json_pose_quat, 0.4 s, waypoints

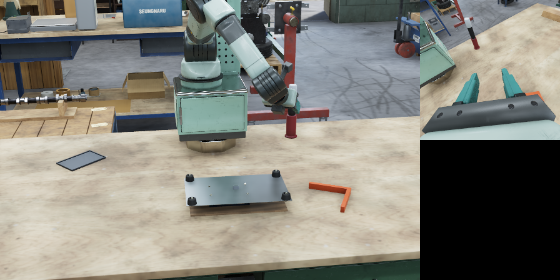R 371 206 259, -70 42 -57, 49 87 3, 51. Camera 2013 -197 838, -92 9 -38, 10 99 -2
{"arm": {"position": [0.371, 0.206, 0.259], "rotation": [0.443, -0.218, -0.859, -0.132], "gripper": 0.051}}

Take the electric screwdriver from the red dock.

{"arm": {"position": [0.294, 0.248, 0.294], "rotation": [0.393, -0.035, -0.918, -0.029], "gripper": 0.058}}
